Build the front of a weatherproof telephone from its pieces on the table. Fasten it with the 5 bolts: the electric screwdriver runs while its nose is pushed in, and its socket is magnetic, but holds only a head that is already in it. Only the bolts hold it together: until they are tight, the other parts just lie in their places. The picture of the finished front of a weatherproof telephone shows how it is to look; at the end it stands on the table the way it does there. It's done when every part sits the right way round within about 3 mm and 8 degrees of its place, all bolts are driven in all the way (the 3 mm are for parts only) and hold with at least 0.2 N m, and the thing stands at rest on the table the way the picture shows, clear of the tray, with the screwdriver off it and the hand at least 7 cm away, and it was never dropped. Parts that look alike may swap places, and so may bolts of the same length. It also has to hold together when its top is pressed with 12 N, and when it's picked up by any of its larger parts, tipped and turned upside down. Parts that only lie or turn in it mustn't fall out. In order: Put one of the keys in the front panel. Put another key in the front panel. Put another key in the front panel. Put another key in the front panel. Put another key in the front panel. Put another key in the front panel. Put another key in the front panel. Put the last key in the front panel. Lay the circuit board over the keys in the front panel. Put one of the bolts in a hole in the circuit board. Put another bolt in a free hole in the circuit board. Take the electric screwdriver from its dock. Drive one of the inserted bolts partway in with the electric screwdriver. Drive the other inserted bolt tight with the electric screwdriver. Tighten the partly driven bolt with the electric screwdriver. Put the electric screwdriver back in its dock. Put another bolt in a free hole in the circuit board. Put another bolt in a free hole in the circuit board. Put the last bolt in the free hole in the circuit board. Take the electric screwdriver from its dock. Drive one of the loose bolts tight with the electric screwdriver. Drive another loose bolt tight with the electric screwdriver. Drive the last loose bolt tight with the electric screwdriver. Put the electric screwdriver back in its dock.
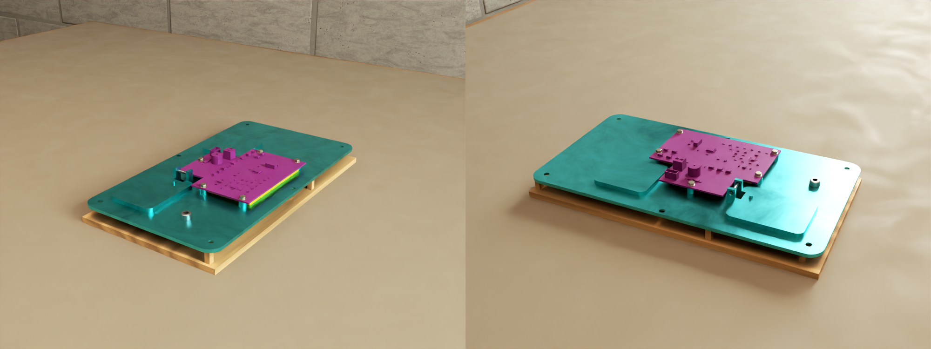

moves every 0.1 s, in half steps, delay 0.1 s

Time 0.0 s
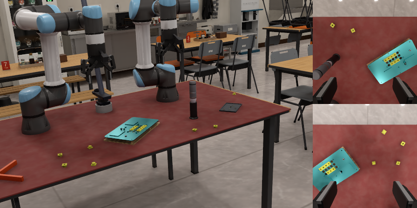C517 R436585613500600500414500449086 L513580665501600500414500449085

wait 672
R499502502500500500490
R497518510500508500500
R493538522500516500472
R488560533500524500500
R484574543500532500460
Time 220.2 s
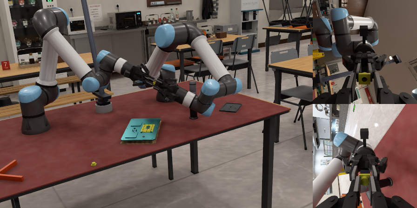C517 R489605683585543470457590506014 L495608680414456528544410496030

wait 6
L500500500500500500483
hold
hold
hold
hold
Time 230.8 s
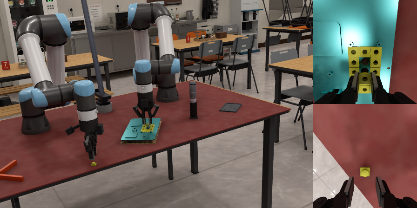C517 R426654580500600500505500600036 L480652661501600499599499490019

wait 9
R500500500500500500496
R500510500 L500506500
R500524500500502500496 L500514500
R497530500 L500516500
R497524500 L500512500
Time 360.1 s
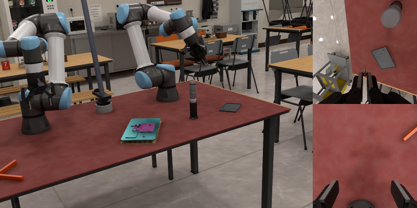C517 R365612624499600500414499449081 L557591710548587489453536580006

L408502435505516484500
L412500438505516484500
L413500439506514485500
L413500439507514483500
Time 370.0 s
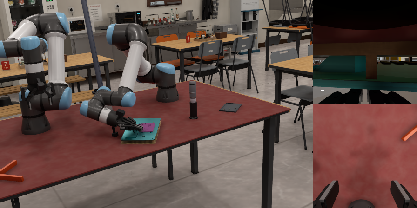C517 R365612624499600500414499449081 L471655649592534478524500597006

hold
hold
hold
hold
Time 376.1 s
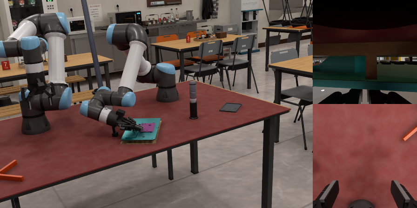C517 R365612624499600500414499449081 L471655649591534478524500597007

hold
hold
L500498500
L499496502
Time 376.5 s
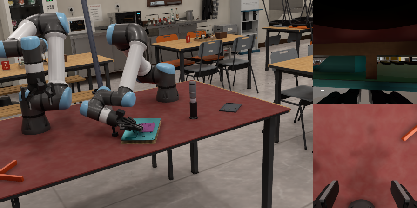C517 R365612624499600500414499449081 L471655649591534478524500597010

L496492502
L492486501
L494472501500500500504
L499454502500500503500
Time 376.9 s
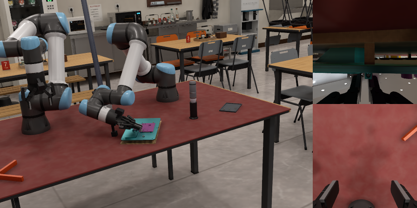C517 R365612624499600500414499449081 L470652649591534478524500597010

L507436508500498510507
L517418515501496518500
L521404518501496526508
L524398518502496531500
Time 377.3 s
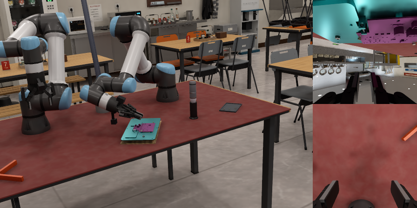C517 R365612624499600500414499449081 L473637651588542479523501597026

L526404519504496532507
L529400518502496531500
L537406527504496532507
L547420537504494535500
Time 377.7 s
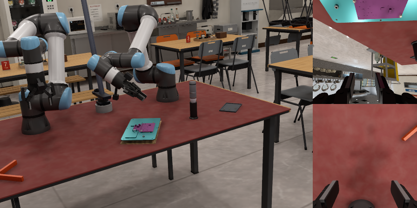C517 R365612624499600500414499449081 L479615656576562481520505598041

L559436548504494535506
L570456556506494536500
L577476561505492534504
L580488563504492532500
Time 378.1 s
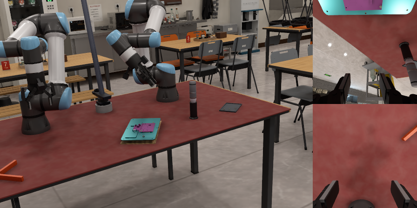C517 R365612624499600500414499449081 L493603667557581486514507599052

L583496563505494531504
L587498564506494532500
L584500564508494530505
L582500565506494529500
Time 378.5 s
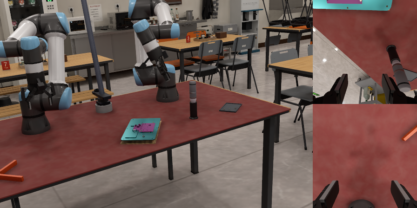C517 R365612624499600500414500449081 L511602681537592491508506599061

L582500565506492529503
L582498565506492529500
L580500563506494529500
L577502561507494528500
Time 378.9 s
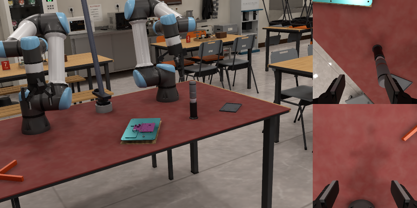C517 R365612624499600500414499449081 L529602695516599496503504600064

L562508550506494522500
L542518533505496514500
L523526519504498508500
L510522507
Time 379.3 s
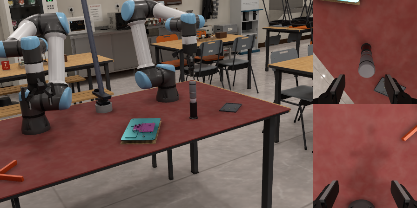C517 R365612624499600500414499449081 L541605705501600499499501600064

L502514501
L500506500
hold
hold
hold
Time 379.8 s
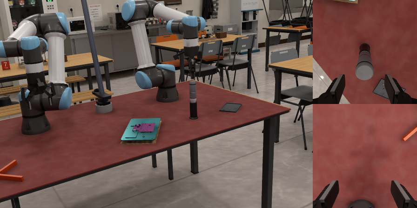C517 R365612624499600500414499449081 L542607705500600500499500600064

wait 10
L500504500
L501522498
L502542497500500500494
L501556498
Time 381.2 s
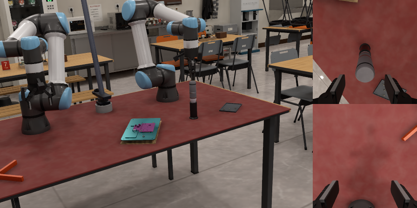C517 R365612624499600500414499449081 L542611705500600500499500600064

L500560500500500500496
L499550502
L500536500
L500522500
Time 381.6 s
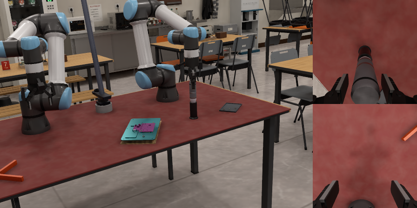C517 R365612624499600500414499449081 L542622705500600500499500600054

L500516500
hold
L500502500
hold
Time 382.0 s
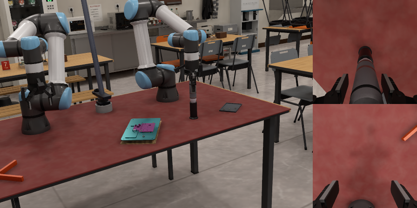C517 R365612624499600500414499449081 L542625705500600500499500600054

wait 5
L500500500500500500460
L500500500500500500460
L500500500500500500460
L500502500498500499490
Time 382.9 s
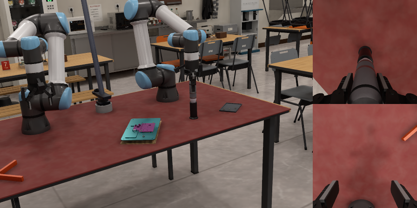C517 R365612624499600500414499449081 L542625705500600501499499600036

L500490500498500499490
L500466500498500499490
L500434500
L501408498
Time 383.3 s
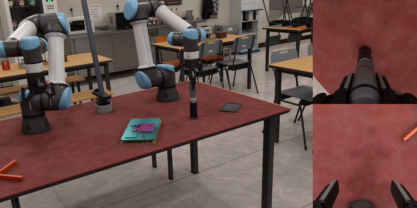C517 R365612624499600500414499449081 L542622705501600500499500600037

L498392496
L489394495
L469416485
L438460467
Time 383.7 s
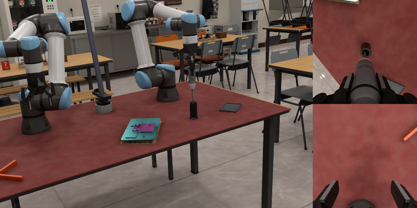C517 R365612624499600500414499449081 L541601705501600499499501600037

L413500453
L406520449
L406522446
L409524445
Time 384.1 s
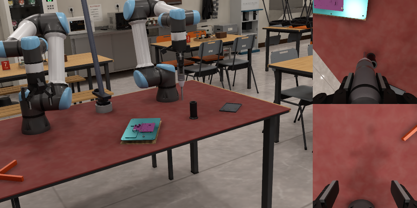C517 R365612624499600500414499449081 L524598695502600500499500600036

L407524444
L407524447
L407524447
L409522451
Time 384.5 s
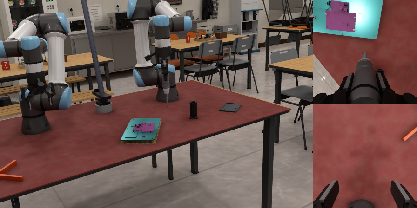C517 R365612624499600500414499449081 L504604684502600500499500600037

L424520459
L448526472
L472528484
L490522493
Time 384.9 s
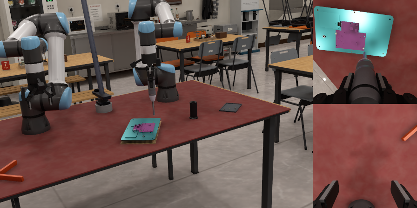C517 R365612624499600500414499449081 L487609675502600500499500600036

L501514498499500502500
hold
hold
hold
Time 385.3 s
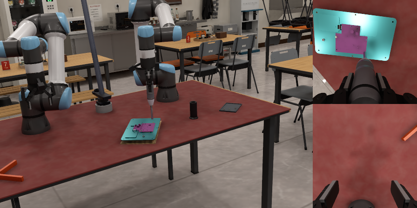C517 R365612624499600500414499449081 L486613674500600500499500600036

L500498500
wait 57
L500500500
L503506500
L503508500
L503510500
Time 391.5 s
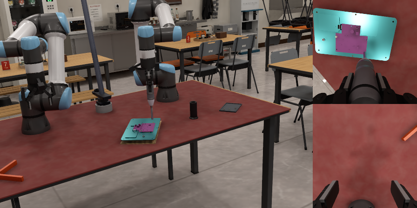C517 R365612624499600500414499449081 L486614674501600499499501600036

L502508501
L502510501
L503508500
L503506500
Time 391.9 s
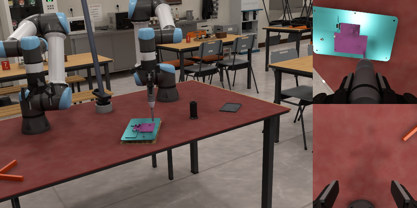C517 R365612624499600500414499449081 L487616674501600499499501600036

L500504500
hold
L500498500
hold
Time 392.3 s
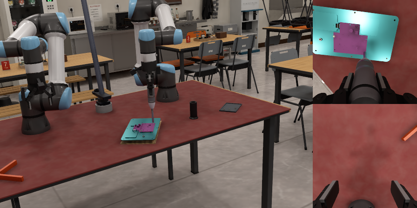C517 R365612624499600500414499449081 L487618674500600500499500600036

hold
hold
hold
hold
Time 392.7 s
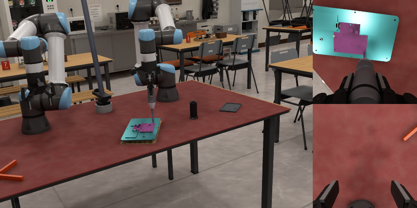C517 R365612624499600500414499449081 L487617674500600499499501600036

hold
hold
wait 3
L503498500
hold
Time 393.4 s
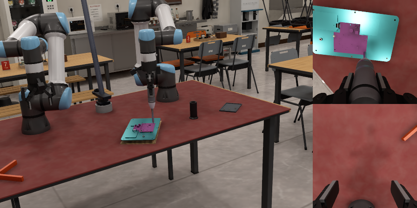C517 R365612624499600500414499449081 L487617674500600499499501600036

L504498498
L504500498
L506500499
hold
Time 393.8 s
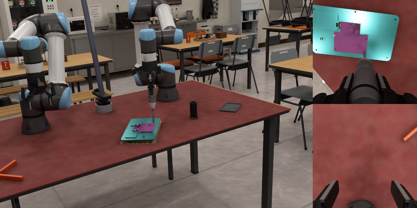C517 R365612624499600500414499449081 L488617674500600500499500600036

L500500500
L497502500
hold
L497502500
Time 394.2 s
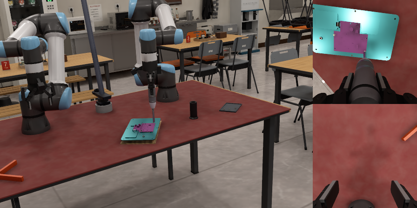C517 R365612624499600500414499449081 L488617674500600500499500600036

L499506502
L500508500
L500508500
L500508500
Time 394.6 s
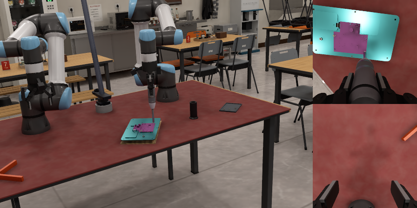C517 R365612624499600500414499449081 L488618674500600499499501600036

L500510500
L502510501
hold
L500510500
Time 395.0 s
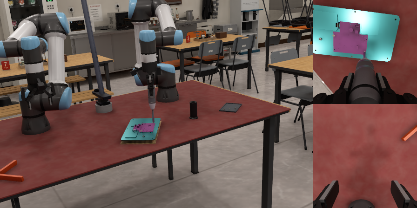C517 R365612624499600500414499449081 L488618674500600500499500600036

L500510500
hold
hold
hold
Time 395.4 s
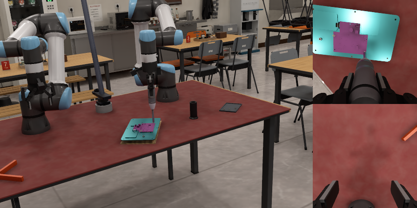C517 R365612624499600500414499449081 L488618674500600500499500600036

L500506500
L500504500
L500500500
L502498501
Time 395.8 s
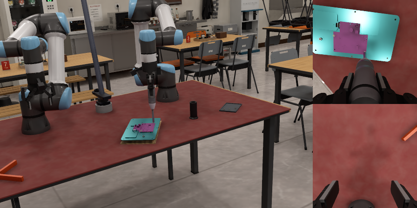C517 R365612624499600500414499449081 L488618674500600500499500600036

hold
hold
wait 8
L500500500
L500498500
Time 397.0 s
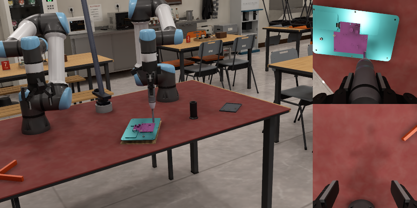C517 R365612624499600500414499449081 L488618674500600499499501600036

L500498500
hold
L502498501
hold
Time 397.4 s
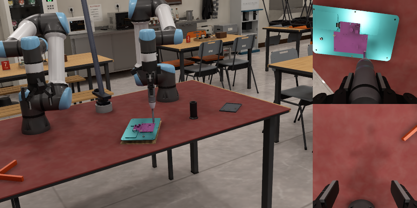C517 R365612624499600500414499449081 L488617674500600500499500600036

L500498503
L499500504
L500500503
L500500500
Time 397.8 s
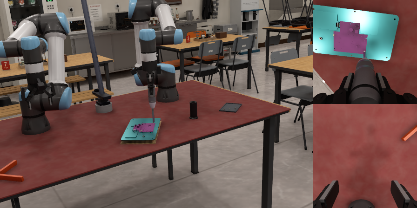C517 R365612624499600500414499449081 L488617674500600499499501600036

L500500497
L500502497
L500504497
L500506500
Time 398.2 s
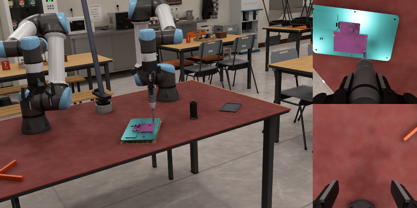C517 R365612624499600500414499449081 L488617674500600499499501600036

L500508500
L500510500
L500510500
L502510501
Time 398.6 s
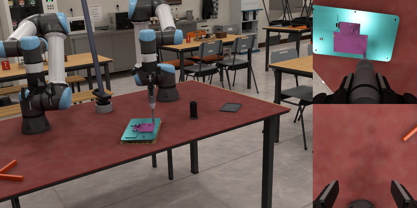C517 R365612624499600500414499449081 L488618674500600499499501600036

hold
hold
L500510500
hold
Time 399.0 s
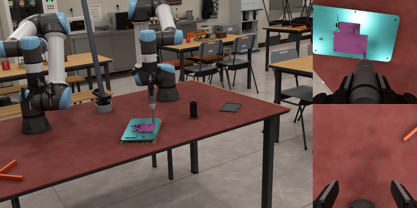C517 R365612624499600500414499449081 L488618674500600499499501600036

hold
hold
L502506501
L502504501
L500502500
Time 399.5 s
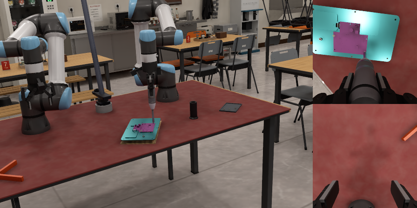C517 R365612624499600500414499449081 L488618674500600499499501600036

L500498500
hold
hold
hold
hold
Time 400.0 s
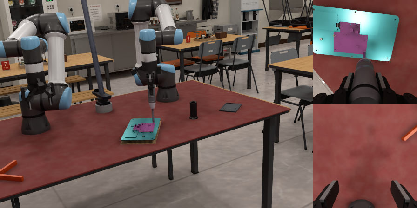C517 R365612624499600500414499449081 L488618674500600500499500600036

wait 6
L500500500
L500496500
hold
hold
L503498500
L504498501
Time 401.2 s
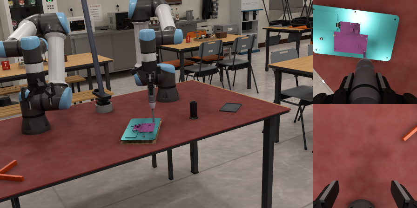C517 R365612624499600500414499449081 L488617674501600500499500600036

L502498504
L501498506
L499498502
L498500499
